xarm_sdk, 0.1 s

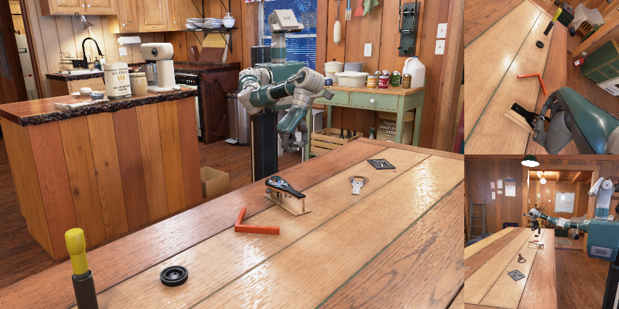R 693 -344 196, -1 21 -98, 5 -98 -21, 4, tips 18 32 107, 18 58 108, 7 45 63, -11 43 56, -22 42 51. Base. Camera 1642 -1014 558, -86 40 -30, 44 90 -4
arm.set_servo_cartesian([693.1, -344.3, 196.3, -167.8, -0.3, 3.0])
arm.set_gripper_position(37)
arm.move_thumb(18.1, 32.4, 107.1)
arm.move_index(18.2, 58.4, 108.0)
arm.move_middle(6.8, 44.6, 63.0)
arm.move_ring(-10.5, 43.2, 55.6)
arm.move_little(-21.9, 41.8, 50.7)
base.move(0.0, 0.0, 0.0)

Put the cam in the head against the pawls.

arm.set_servo_cartesian([687.2, -345.9, 179.4, -167.8, -0.2, 3.0])
arm.set_gripper_position(0)
arm.move_thumb(18.5, 37.5, 104.1)
arm.move_index(20.2, 50.9, 104.1)
arm.move_middle(6.8, 44.7, 62.9)
arm.move_ring(-10.8, 43.5, 55.5)
arm.move_little(-21.4, 41.8, 50.6)
